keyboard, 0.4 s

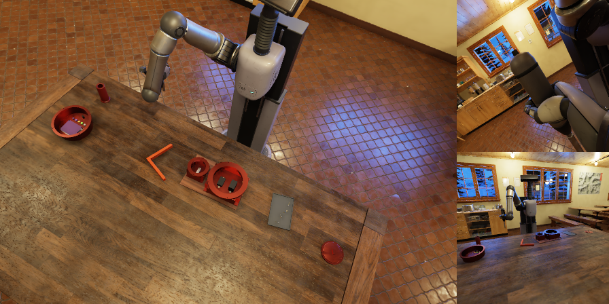R -225 917 1005, -48 14 87, 87 1 49, 0, tips 14 39 102, 17 47 104, 4 46 103, -10 44 102. Base. Camera 1168, 9 85 52, 100 -10 0

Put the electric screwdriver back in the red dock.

> a87 r2 w11 q16 index 0 1 1
